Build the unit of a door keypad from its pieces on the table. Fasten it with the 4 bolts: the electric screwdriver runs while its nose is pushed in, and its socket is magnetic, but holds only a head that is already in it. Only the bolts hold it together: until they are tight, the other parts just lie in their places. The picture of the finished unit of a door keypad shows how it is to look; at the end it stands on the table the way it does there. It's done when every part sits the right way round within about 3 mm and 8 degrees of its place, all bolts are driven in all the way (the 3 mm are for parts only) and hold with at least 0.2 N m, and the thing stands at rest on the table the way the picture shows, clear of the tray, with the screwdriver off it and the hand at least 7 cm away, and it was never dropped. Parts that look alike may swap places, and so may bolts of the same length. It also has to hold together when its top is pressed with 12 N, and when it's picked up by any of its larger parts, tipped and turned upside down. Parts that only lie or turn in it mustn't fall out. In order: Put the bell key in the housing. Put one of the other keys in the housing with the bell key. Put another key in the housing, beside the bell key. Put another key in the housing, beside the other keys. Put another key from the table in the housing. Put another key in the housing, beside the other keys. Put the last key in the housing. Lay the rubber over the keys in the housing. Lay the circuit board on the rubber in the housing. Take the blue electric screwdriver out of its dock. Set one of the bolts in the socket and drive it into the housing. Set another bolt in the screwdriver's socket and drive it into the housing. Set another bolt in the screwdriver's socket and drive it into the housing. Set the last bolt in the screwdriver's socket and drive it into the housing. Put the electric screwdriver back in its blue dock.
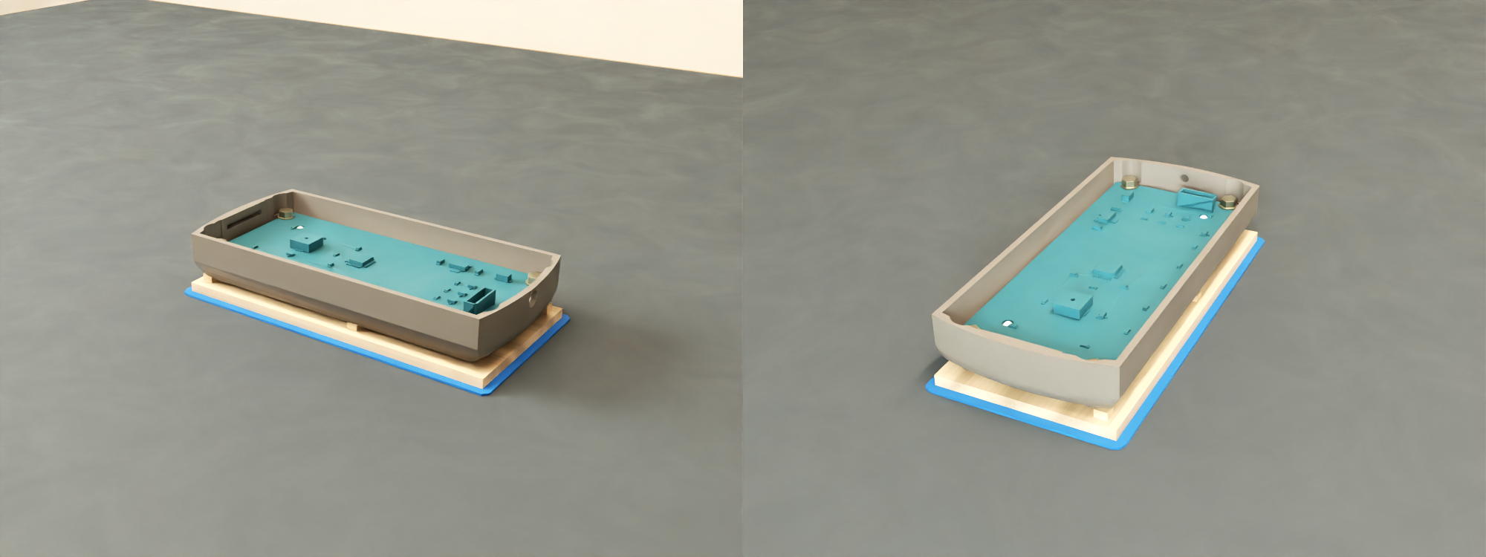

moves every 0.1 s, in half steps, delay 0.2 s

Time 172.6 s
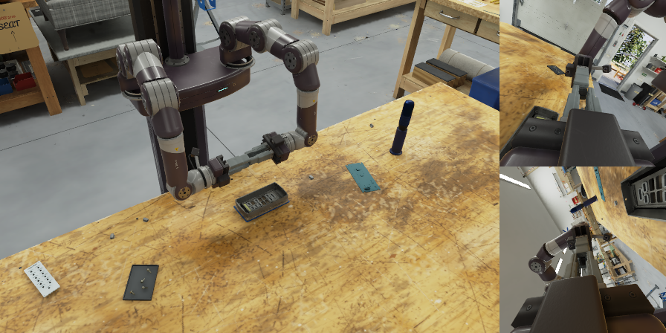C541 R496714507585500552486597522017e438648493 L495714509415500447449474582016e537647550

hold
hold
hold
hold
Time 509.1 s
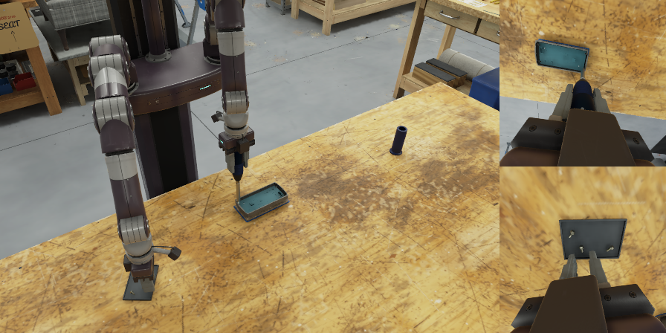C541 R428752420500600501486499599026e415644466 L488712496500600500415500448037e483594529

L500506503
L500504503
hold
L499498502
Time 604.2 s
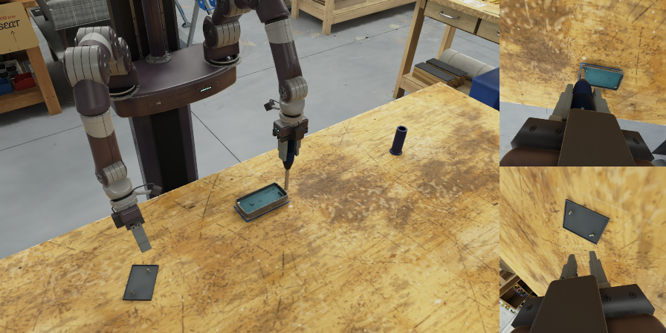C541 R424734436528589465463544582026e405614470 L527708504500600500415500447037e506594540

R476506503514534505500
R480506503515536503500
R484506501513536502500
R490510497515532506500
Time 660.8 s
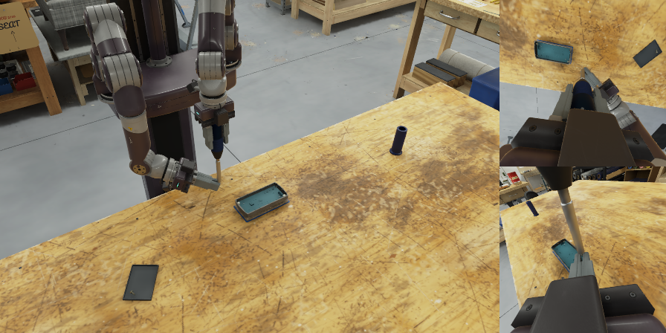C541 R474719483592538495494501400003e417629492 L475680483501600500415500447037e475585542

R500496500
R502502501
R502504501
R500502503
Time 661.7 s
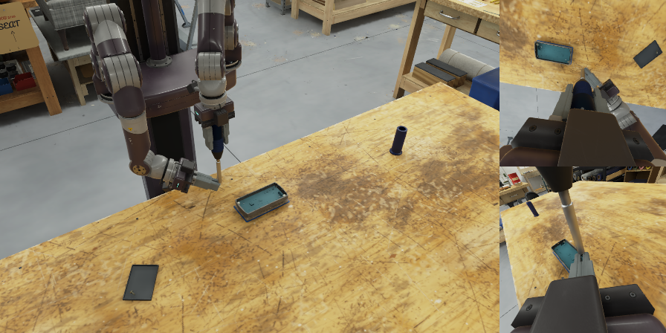C541 R474720483593537495494500400003e417630492 L475680483501600499415501447037e474585542

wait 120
R500498503500500500527
hold
hold
hold
R490494500
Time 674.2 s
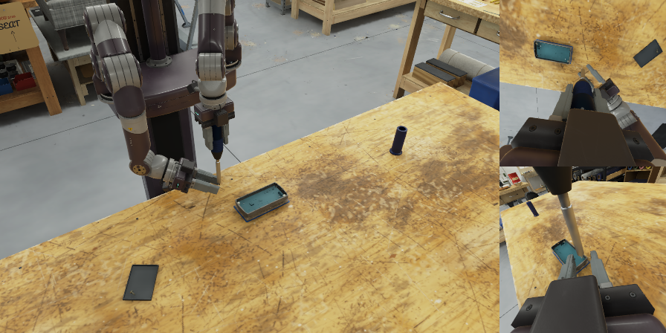C541 R474720483593537495494500400030e417630492 L475680483500600500415500447037e475585541

R471488496
R460488486497500508500
R464496472496502522500
R470502456495506531500
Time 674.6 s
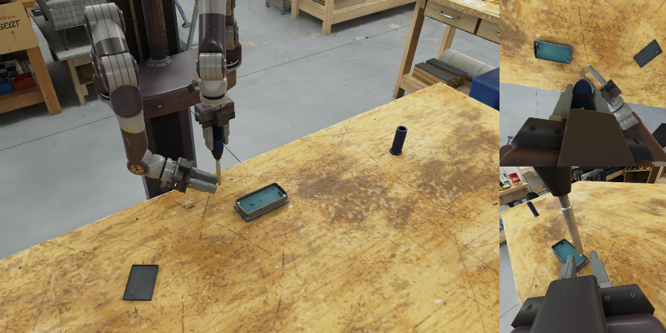C541 R471719483593537495494501400030e414629491 L475680483500600500415500447037e475585541

R472506443493508534500
R469506436490510535500 L508500503
R468506435490512535500 L520508502
R463506434490514535500 L535526503
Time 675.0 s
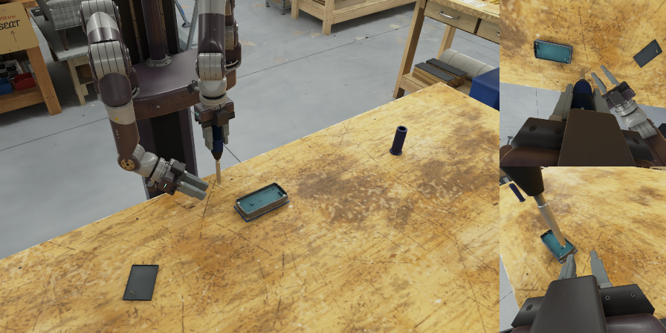C541 R464719474584554490491495401030e411620491 L475680483500600500415500447037e475585541

R459506436488514533500 L548544505
R455506436487514535500 L553558508
R451506438488514533500 L553562508
R448506443490514535500 L549564508
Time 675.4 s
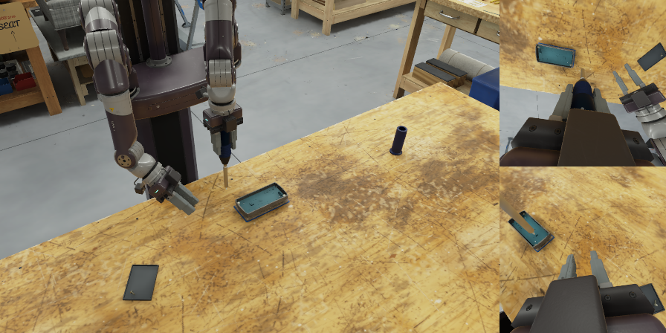C541 R456721460567571479485485402030e410614492 L481686483500600500415500447037e478587539

R444506448492512536500 L545564505
R441506452493510537500 L536554504
R434506458496510536500 L524540505
R431506470499510536500 L511524505
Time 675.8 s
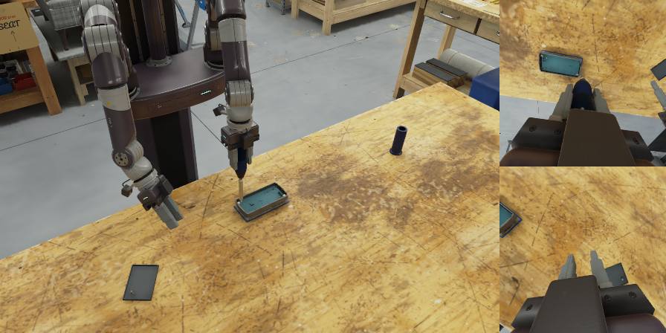C541 R445722447546583468481474405030e410611492 L492701484500600500415500447037e484595533

R426506486503508537500
R432506505510506534500
R448508522518502530500
R467508526521500525500
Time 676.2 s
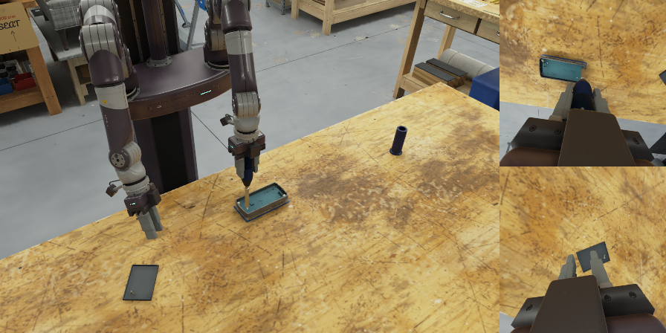C541 R432724440525590465483469406030e409609491 L495708484500600500415500447037e486599531

R482510522520500520500
R487510515517500517500
R487510518517498514500
R489510522521498508500e504510484 Le502502497
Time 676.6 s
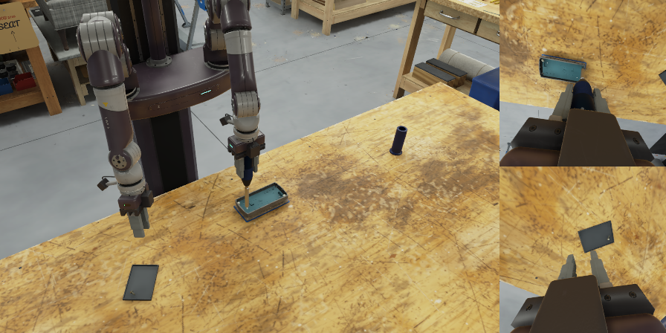C541 R423725443506597477487478403030e413604480 L495707484500600500415500447037e486599531

R496508519526496501500
R504508522527496497500
R506512516518496496500
R497522510
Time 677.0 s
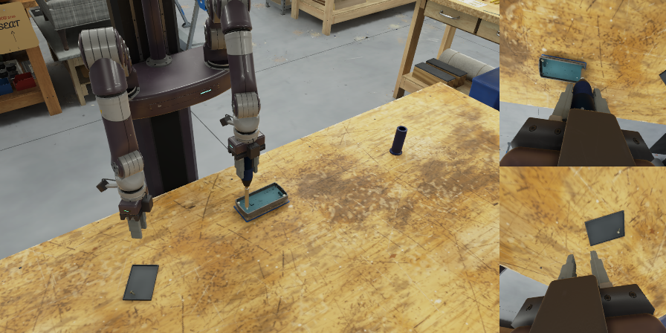C541 R419728447497600493490492401030e414606475 L495708484500600500415500447037e486599531

R497512505501500498500
hold
hold
hold
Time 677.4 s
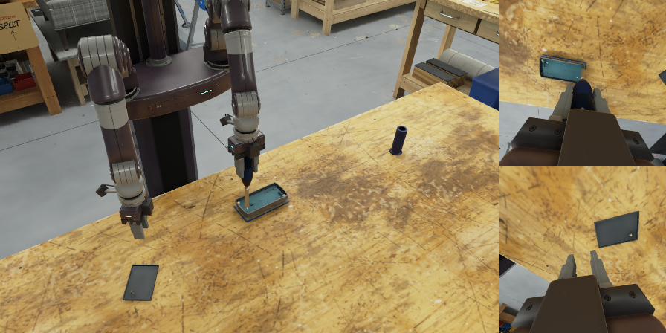C541 R420732449500600501491501400030e413609473 L495707484500600500415500447037e486598531

hold
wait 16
L500498503
L502508504
L501516506
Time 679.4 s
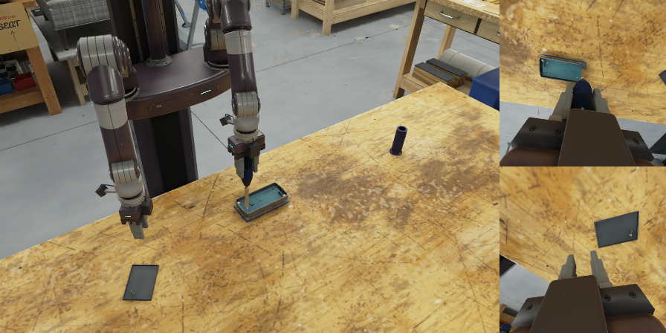C541 R420732449500600501491501400030e413609473 L495707484500600500415500447037e486598531

L499516504
L499512504
R500498503
hold
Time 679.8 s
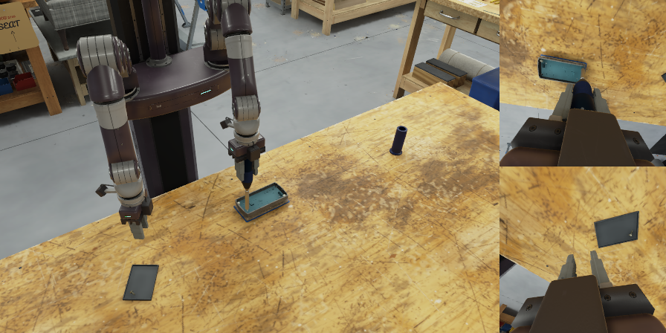C541 R420732449500600501491501400030e413609473 L495711485500600500415500447037e487600530

L500496503
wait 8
L500498503
L499500502
L498502503
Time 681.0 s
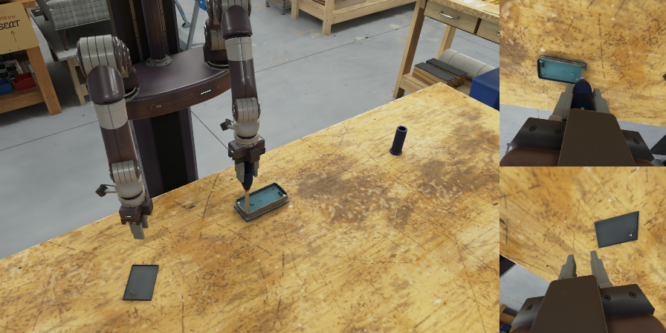C541 R420732449500600501491501400030e413609473 L495712485500600500415500447037e487601529

L499504504
L500504503
L500496503
hold
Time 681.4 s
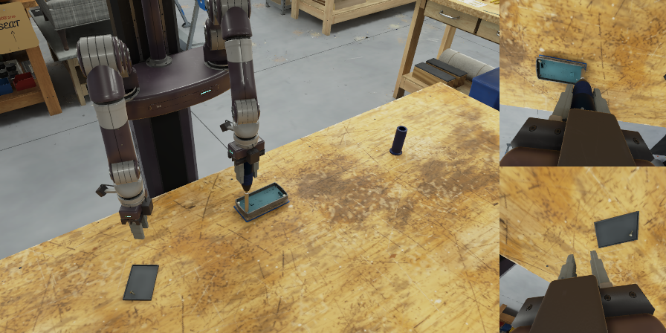C541 R420732449500600501491501400030e413609473 L495713485500600500415500447037e487602529

hold
hold
hold
hold
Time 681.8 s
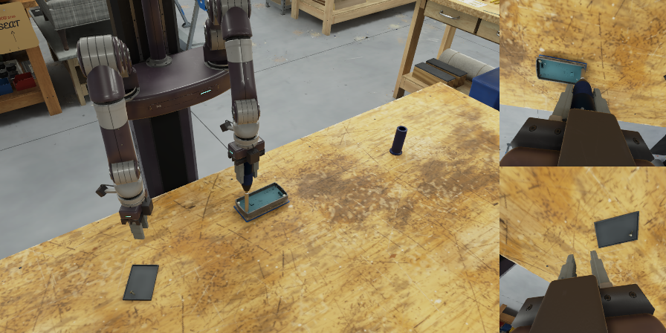C541 R420732449500600501491501400030e413609473 L495713485500600500415500447037e487602529

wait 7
L502498501
hold
L503500502
hold
L502496504
L501496506
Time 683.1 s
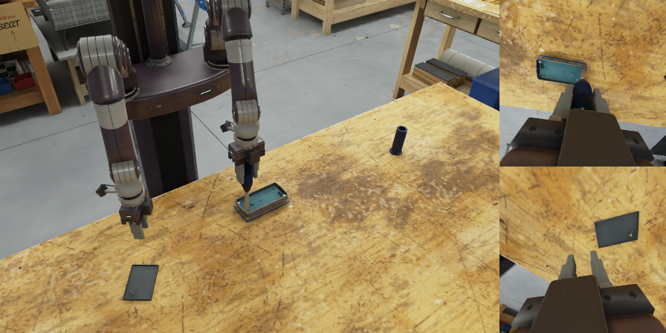C541 R420732449500600501491501400030e413609473 L495713485500600500415500447037e487602528

L499498504
L498500503
L498500503
L499498502
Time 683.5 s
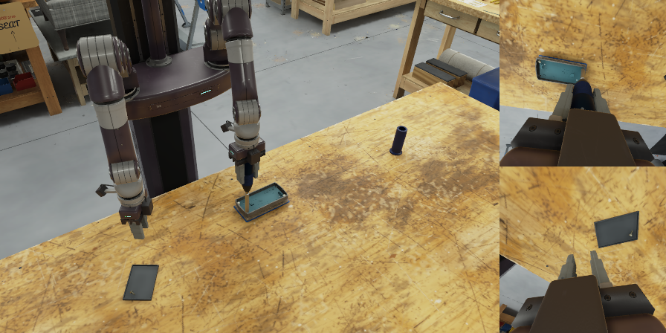C541 R420732449500600501491501400030e413609473 L495714485500600499415500447037e487602529

L500498500
L503498500
L504498501
L502498504
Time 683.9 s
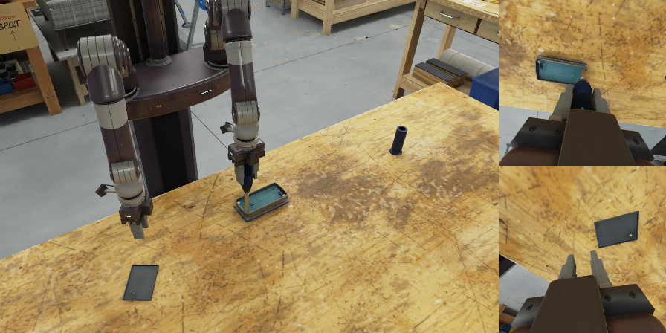C541 R420732449500600501491501400030e413609473 L495714485500600500415500447037e487603528

L499500504
hold
hold
hold
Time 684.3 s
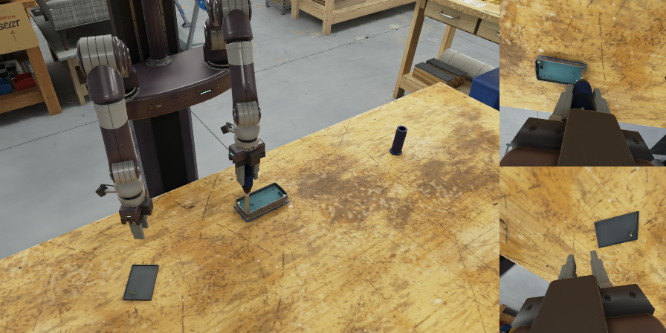C541 R420732449500600501491501400030e413609473 L495715484500600500415500447037e487603528

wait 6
L500500503
L500506503
L500510503
L500510503
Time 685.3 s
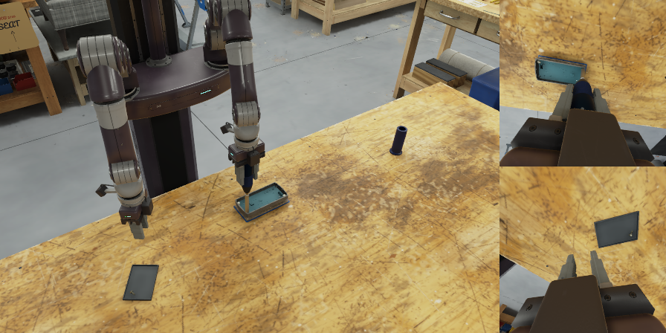C541 R420732449500600501491501400030e413609473 L495715485500600500415500447037e487603528

L500510503
L500512503
hold
hold
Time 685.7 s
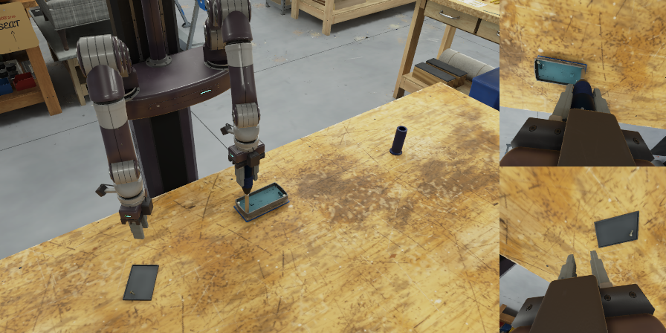C541 R420732449500600501491501400030e413609473 L495716484500600500415500447037e487604527

L502512504
hold
hold
hold
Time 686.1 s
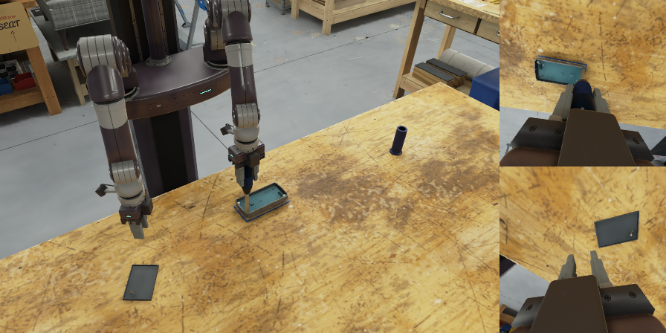C541 R420732449500600501491501400030e413609473 L495716484500600500415500447037e487604527

hold
hold
hold
hold
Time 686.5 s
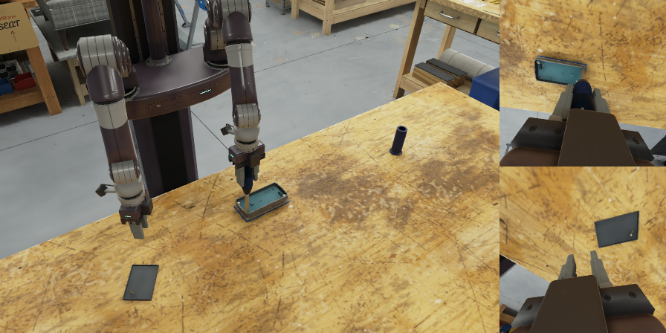C541 R420732449500600501491501400030e413609473 L495716484500600500415500447037e487604527

L500512503
hold
hold
hold
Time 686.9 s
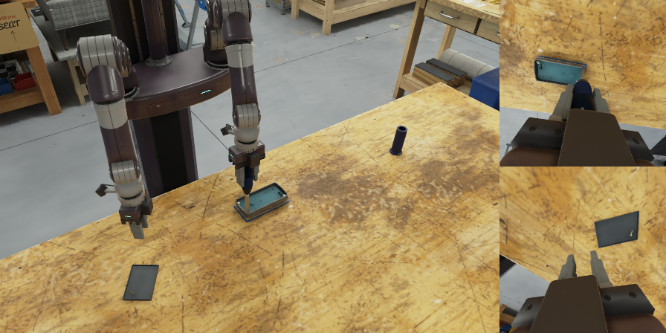C541 R420732449500600501491501400030e413609473 L495716484500600500415500447037e487605527

hold
hold
hold
hold
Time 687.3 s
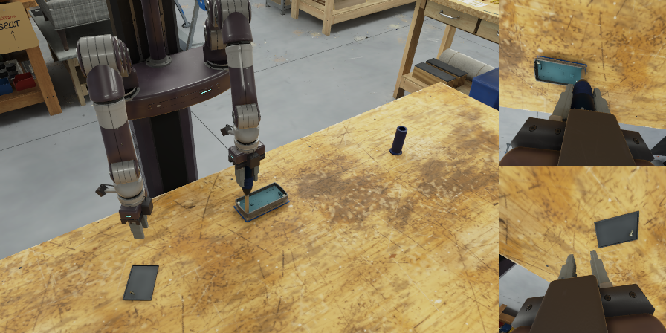C541 R420732449500600501491501400030e413609473 L495716484500600500415500447037e487605527

L501512506
hold
hold
L500510503
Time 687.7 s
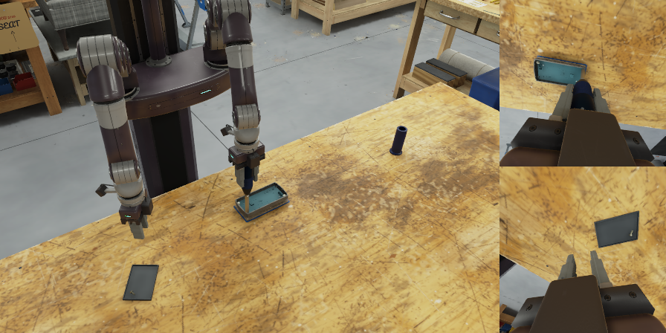C541 R420732449500600501491501400030e413609473 L495717484500600500415500447037e487605527

hold
L500510503
hold
hold
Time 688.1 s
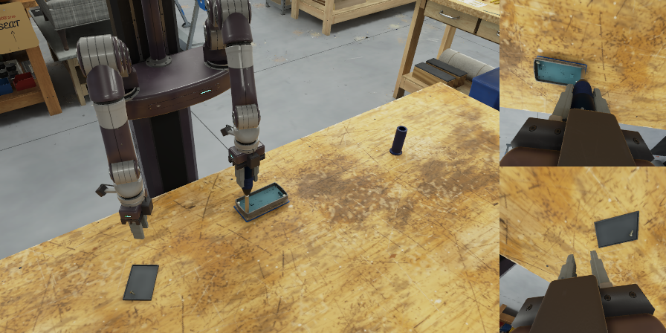C541 R420732449500600501491501400030e413609473 L495717484500600500415500447037e487605527

hold
Le501516506
Re500500500
Le502512501
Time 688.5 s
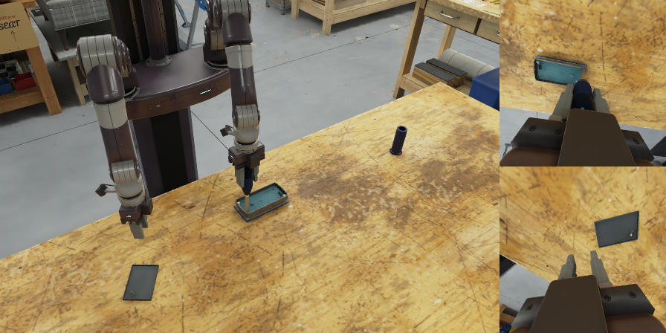C541 R420731449500600501491501400030e413609473 L495717484500600500415500447037e487605527

Re502498494
L500512503e501510498
L500508503
L502502504
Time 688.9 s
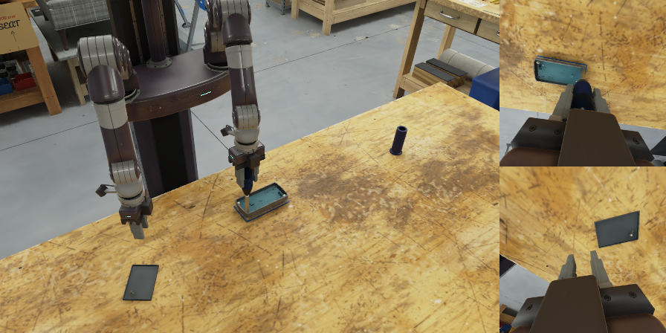C541 R420732449500600501491501400030e413609473 L495717484500600500415500447037e487606528

L502496504
L500496503
L499500504
L499504504
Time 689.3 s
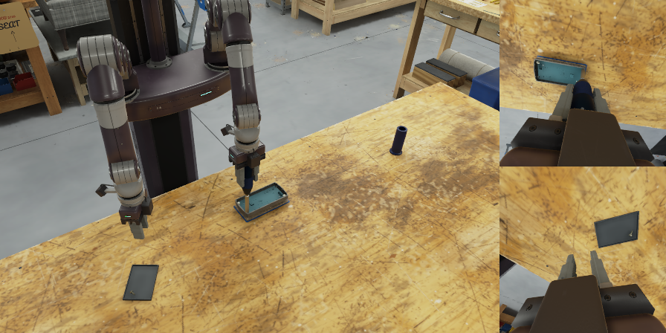C541 R420732449500600501491501400030e413609474 L495716484500600500415500447037e487605528

L502508504
L502510504
L502512504
hold
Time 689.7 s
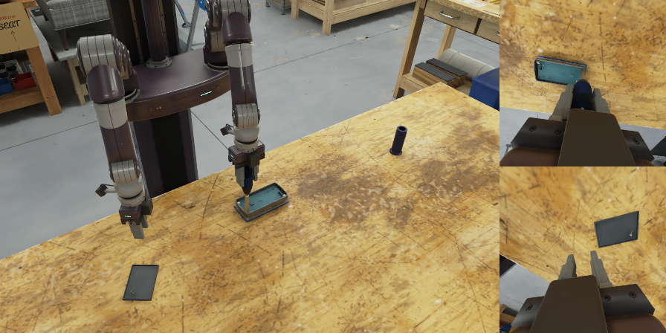C541 R420731449500600501491501400030e413609474 L495716485500600499415500447037e487605528

L500508503500502500500
hold
hold
hold
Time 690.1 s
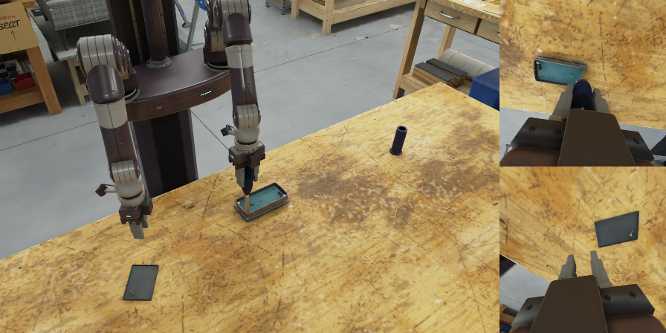C541 R420731449500600501491501400030e413609474 L495717484500600500415500447037e487606528

hold
hold
hold
hold
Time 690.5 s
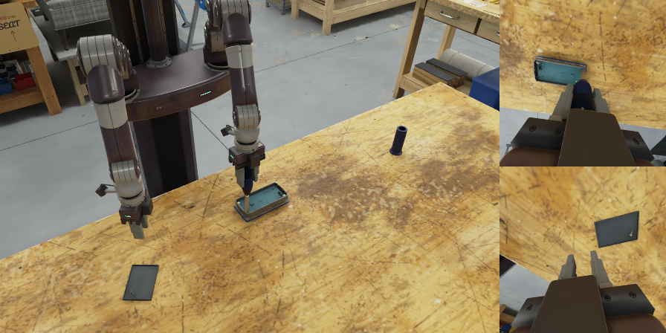C541 R420732449500600501491501400030e413609474 L495717484500600500415500447037e487606528

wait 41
L502506504
L502498504
L502496504
hold
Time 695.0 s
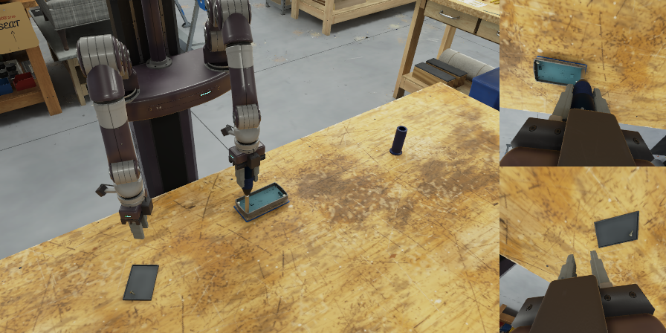C541 R420732449500600501491501400030e413609474 L495717484500600500415500447037e487606528

hold
L499506504
L499510504
L500512503
